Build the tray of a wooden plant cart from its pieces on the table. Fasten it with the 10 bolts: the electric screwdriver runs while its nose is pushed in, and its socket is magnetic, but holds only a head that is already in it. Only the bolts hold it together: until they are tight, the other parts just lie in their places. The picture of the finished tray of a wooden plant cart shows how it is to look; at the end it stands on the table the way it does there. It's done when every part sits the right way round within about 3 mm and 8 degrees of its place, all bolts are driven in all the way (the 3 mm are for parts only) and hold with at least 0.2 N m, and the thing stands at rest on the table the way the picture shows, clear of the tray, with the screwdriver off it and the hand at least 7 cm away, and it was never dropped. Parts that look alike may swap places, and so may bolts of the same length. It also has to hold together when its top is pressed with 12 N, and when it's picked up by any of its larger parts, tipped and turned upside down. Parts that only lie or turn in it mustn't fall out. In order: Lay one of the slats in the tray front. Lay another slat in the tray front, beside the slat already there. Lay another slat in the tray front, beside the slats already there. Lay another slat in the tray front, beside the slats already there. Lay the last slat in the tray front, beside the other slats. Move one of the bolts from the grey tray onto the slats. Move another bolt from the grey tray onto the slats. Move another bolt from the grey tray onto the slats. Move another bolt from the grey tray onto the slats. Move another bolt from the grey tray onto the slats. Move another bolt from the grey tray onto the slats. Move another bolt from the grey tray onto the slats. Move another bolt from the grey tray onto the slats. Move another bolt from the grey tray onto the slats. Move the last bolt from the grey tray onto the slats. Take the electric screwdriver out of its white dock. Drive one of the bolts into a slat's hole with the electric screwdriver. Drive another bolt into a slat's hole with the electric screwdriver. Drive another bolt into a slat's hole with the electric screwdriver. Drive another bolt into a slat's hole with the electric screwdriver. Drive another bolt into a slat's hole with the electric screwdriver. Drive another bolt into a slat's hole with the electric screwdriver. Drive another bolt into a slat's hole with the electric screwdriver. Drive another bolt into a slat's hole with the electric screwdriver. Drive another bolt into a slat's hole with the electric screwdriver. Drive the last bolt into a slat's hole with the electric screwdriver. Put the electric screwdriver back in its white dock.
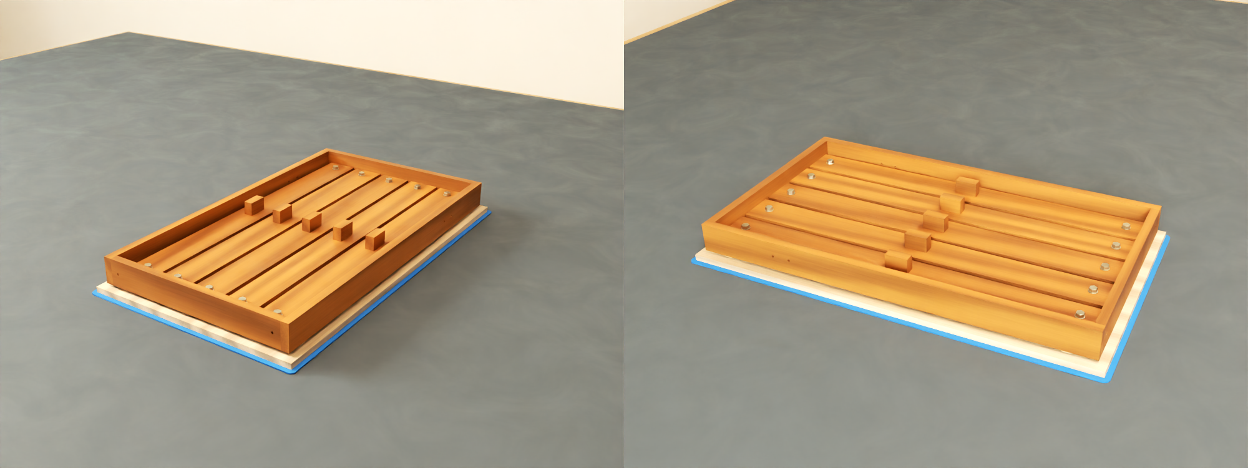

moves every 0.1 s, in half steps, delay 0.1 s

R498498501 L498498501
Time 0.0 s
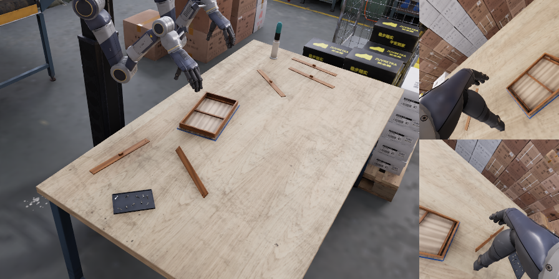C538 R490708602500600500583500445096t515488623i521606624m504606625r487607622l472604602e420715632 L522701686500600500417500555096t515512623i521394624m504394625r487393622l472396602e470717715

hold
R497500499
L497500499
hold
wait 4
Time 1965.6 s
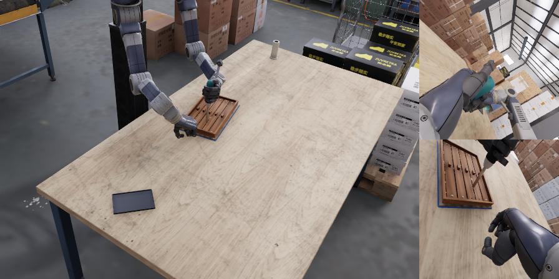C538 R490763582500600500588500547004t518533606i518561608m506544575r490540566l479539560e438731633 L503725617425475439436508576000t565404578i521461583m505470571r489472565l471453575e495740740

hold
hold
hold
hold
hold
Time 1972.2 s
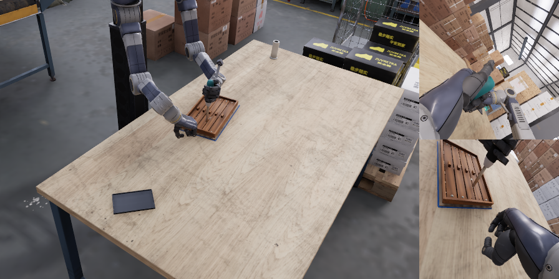C538 R490763582500600500588500547004t518533606i518561608m506544575r490540566l479539560e438731633 L503724617425474439436508576000t565404578i521461583m505470571r489472565l471453575e495740740

Lm500498494
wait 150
L500496504
L500494504
L499496503
L499500503
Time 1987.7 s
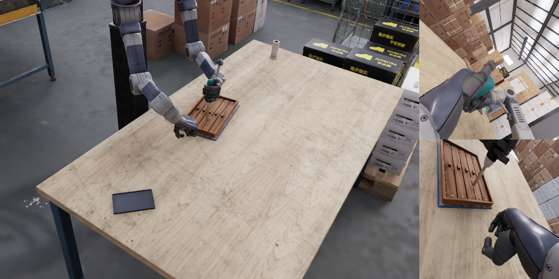C538 R490763582500600500588500547004t518533606i518561608m506544575r490540566l479539560e438731633 L504724618425474439436508576000t565404578i521462583m505470571r489472565l471453575e495740740

hold
hold
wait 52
L499500503
hold
L498500501
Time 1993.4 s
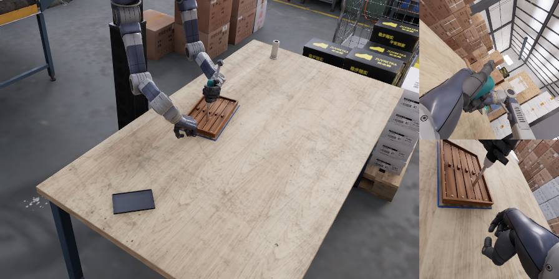C538 R490763582500600500588500547004t518533606i518561608m506544575r490540566l479539560e438731633 L504724618425474439436508576000t565404578i521462583m505470571r489472565l471453575e495740740

L497502499
L496502500
L497504502
hold
L498506501
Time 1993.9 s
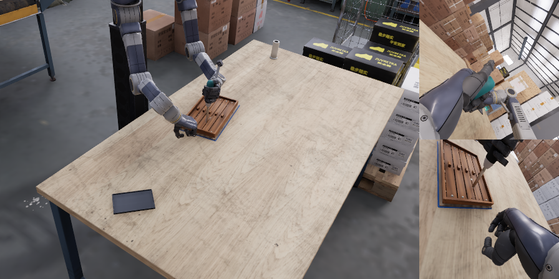C538 R490763582500600500588500547004t518533606i518561608m506544575r490540566l479539560e438731633 L503725617425474439436508576000t565404578i521462583m505470571r490472565l471453575e495740739

hold
L499504503
hold
hold
hold
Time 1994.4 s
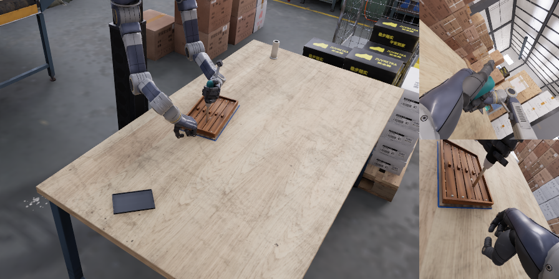C538 R490763582500600500588500547004t518533606i518561608m506544575r490540566l479539560e438731633 L503725617425475439436508576000t565404578i521462583m505470571r490472565l471453575e495740739

L499506503
hold
hold
hold
hold
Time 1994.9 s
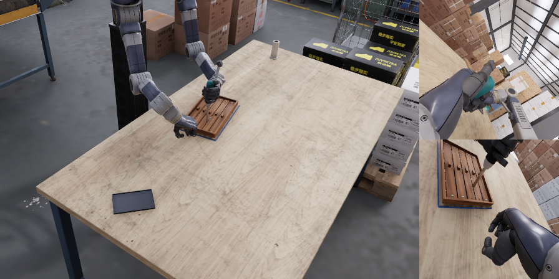C538 R490763582500600500588500547004t518533606i518561608m506544575r490540566l479539560e438731633 L503725617425475439436508576000t565404578i521462583m505470571r490472565l471453575e495740739

hold
hold
hold
L499506503
hold
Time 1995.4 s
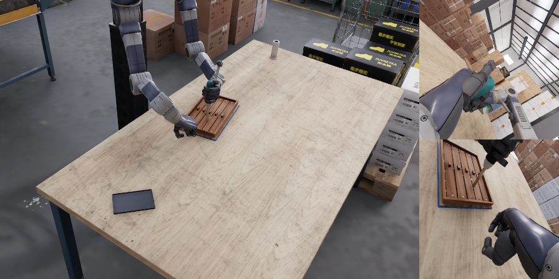C538 R490763582500600500588500547004t518533606i518561608m506544575r490540566l479539560e438731633 L503725617425475439436508576000t565404578i521462583m505470571r490472565l471453575e495740739

hold
hold
hold
L499502506
L500498504
L500498504
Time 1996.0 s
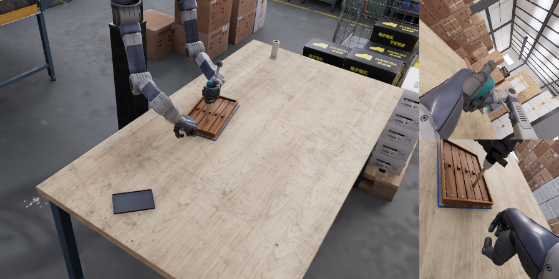C538 R490763582500600500588500547004t518533606i518561608m506544575r490540566l479539560e438731633 L503725617425475439436508576000t565404578i521462583m505470571r490472565l471453575e495740739

L500498504
L500498504
hold
hold
hold
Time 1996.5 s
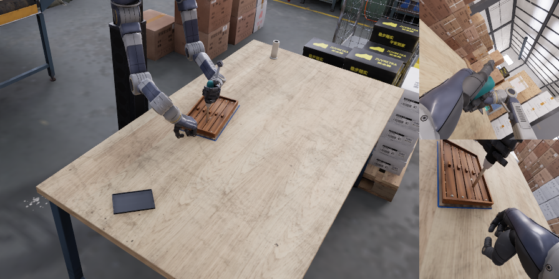C538 R490763582500600500588500547004t518533606i518561608m506544575r490540566l479539560e438731633 L503725617425474439436508576000t565404578i521462583m505470571r490472565l471453575e495740739

hold
hold
hold
hold
hold
hold
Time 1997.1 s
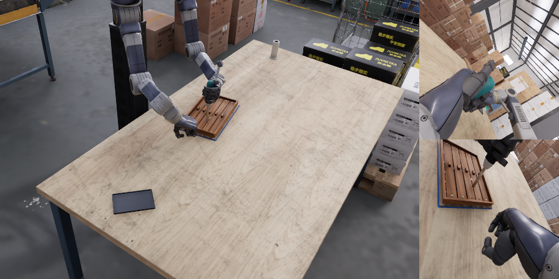C538 R490763582500600500588500547004t518533606i518561608m506544575r490540566l479539560e438731633 L503725617425474439436508576000t565404578i521462583m505470571r490472565l471453575e495740739

hold
hold
hold
hold
hold
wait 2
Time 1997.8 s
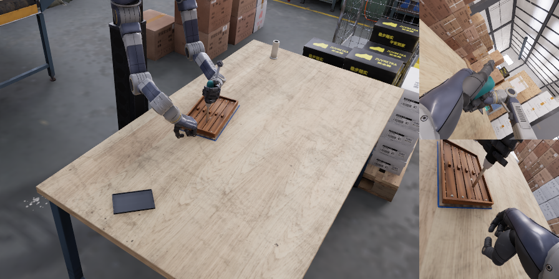C538 R490763582500600500588500547004t518533606i518561608m506544575r490540566l479539560e438731633 L503725617425474439436508576000t565404578i521462583m505470571r490472565l471453575e495740739

hold
hold
hold
hold
hold
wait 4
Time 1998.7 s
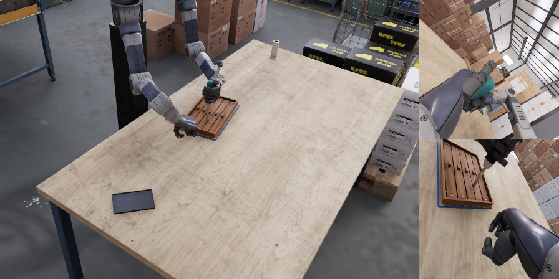C538 R490763582500600500588500547004t518533606i518561608m506544575r490540566l479539560e438731633 L503725617425474439436508576000t565404578i521462583m505470571r490472565l471453575e495740739

hold
hold
hold
hold
hold
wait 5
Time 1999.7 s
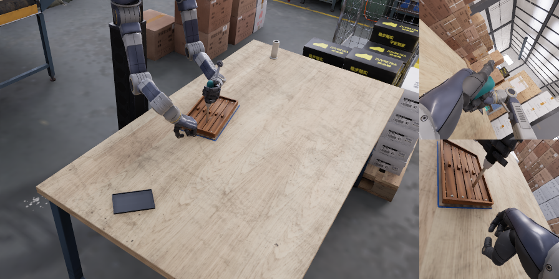C538 R490763582500600500588500547004t518533606i518561608m506544575r490540566l479539560e438731633 L503725617425474439436508576000t565404578i521462583m505470571r490472565l471453575e495740739

hold
hold
hold
hold
hold
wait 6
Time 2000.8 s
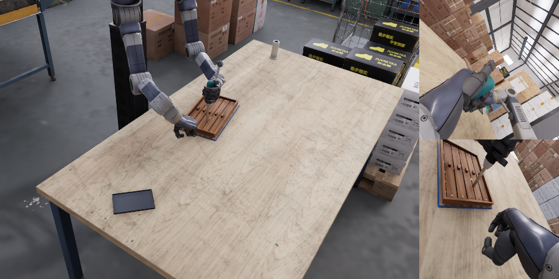C538 R490763582500600500588500547004t518533606i518561608m506544575r490540566l479539560e438731633 L503725617425474439436508576000t565404578i521462583m505470571r490472565l471453575e495740739

hold
hold
hold
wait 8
L500494504
L500488504
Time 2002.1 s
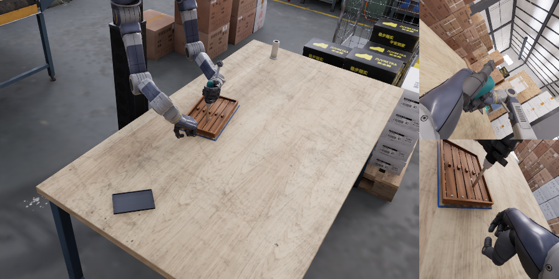C538 R490763582500600500588500547004t518533606i518561608m506544575r490540566l479539560e438731633 L503725617425474439436508576000t565404578i521462583m505470571r490472565l471453575e495740739

L499478503
L497474502
L490474495497498499500
L479480485
L468486468
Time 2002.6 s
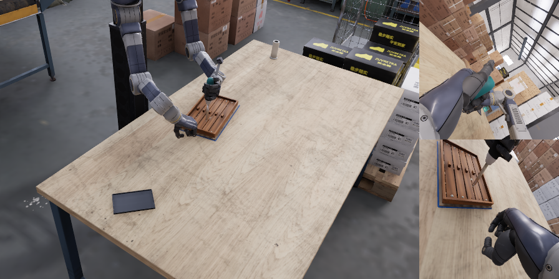C538 R490763582500600500588500547004t518533606i518561608m506544575r490540566l479539560e438731633 L503721617425474439435508576000t565404578i521462583m505470571r490472565l471453575e495740739

L462494458499500498500
L466498462
L477500474
L488500489
hold
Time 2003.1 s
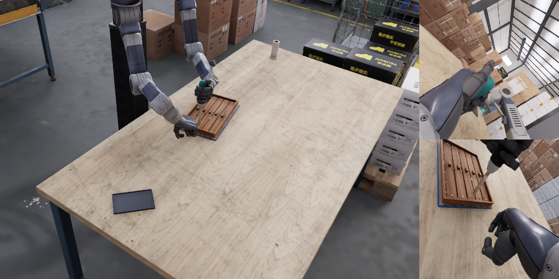C538 R490763582500600500588500547004t518533606i518561608m506544575r490540566l479539560e438731633 L494720607425473440436509576000t565404578i521462583m505470571r490472565l471453575e493738732

L499498503
hold
hold
hold
hold
hold
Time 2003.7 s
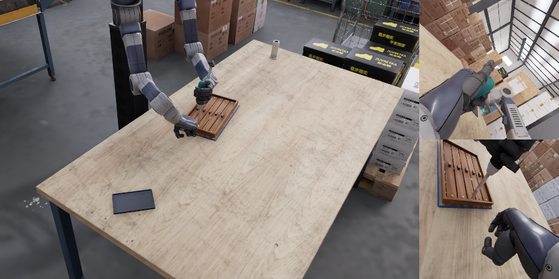C538 R490763582500600500588500547004t518533606i518561608m506544575r490540566l479539560e438731633 L494720607425473439435509576000t565404578i521462583m505470571r490472565l471453575e493738732

hold
hold
hold
hold
hold
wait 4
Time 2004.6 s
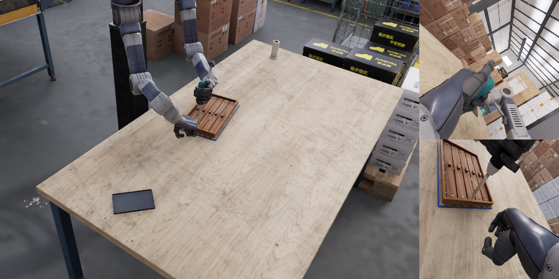C538 R490763582500600500588500547004t518533606i518561608m506544575r490540566l479539560e438731633 L494720607425473439435509576000t565404578i521462583m505470571r490472565l471453575e493738732

hold
hold
hold
hold
hold
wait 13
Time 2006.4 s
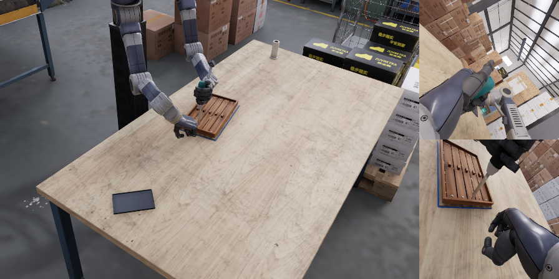C538 R490763582500600500588500547004t518533606i518561608m506544575r490540566l479539560e438731633 L494720607425473439435509576000t565404578i521462583m505470571r490472565l471453575e493738732

hold
hold
hold
hold
hold
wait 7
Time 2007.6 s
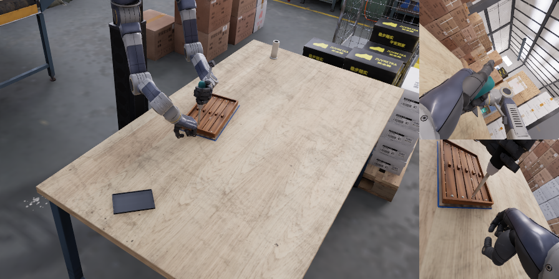C538 R490763582500600500588500547004t518533606i518561608m506544575r490540566l479539560e438731633 L494720607425473439435509576000t565404578i521462583m505470571r490472565l471453575e493738732

hold
hold
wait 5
L499502503
L501506502
L501504502
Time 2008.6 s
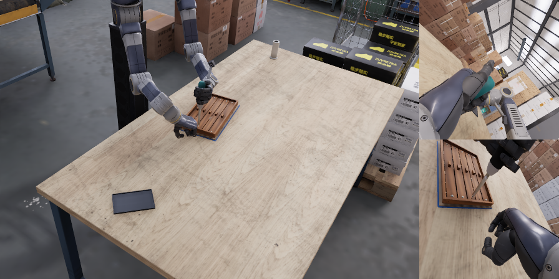C538 R490763582500600500588500547004t518533606i518561608m506544575r490540566l479539560e438731633 L494720607425473439435509576000t565404578i521462583m505470571r490472565l471453575e493738732

L501502502
L499502503
L499502503
L499504503
L499502503
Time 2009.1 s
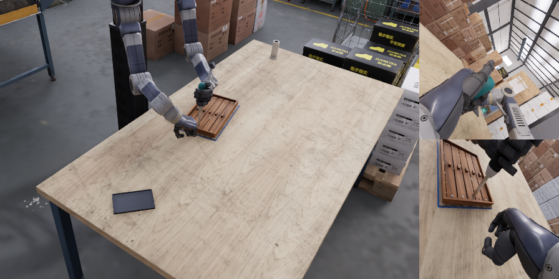C538 R490763582500600500588500547004t518533606i518561608m506544575r490540566l479539560e438731633 L495722606425473439435509576000t565404578i521462583m505470571r490472565l471453575e493737731

L499500503
hold
hold
hold
hold
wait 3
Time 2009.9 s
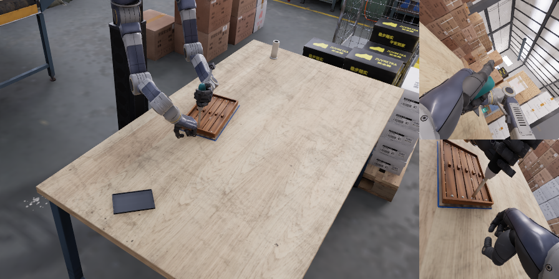C538 R490763582500600500588500547004t518533606i518561608m506544575r490540566l479539560e438731633 L495723606425473439435509576000t565403578i521462583m505470571r490472565l471453575e493737731

hold
hold
hold
hold
hold
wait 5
